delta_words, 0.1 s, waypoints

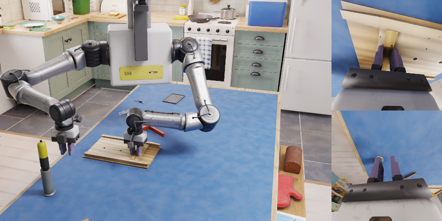R -390 728 1238, 0 100 0, 99 0 -12, 21. L -135 845 1424, 0 100 2, -95 0 30, 20. Base. Camera 877, 0 41 91, 100 0 0

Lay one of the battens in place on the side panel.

R right 1 near 1 tipaway 0 L down 1 near 1 tipnear 1 close 19 B500500500
